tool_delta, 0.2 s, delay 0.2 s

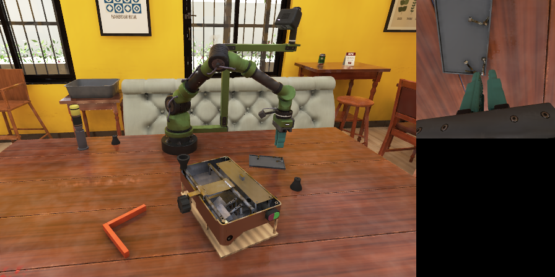R 312 464 967, 0 100 -1, -11 1 99, 13. Camera 535, 0 42 91, 100 -1 0

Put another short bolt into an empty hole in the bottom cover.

R502499503500500500500
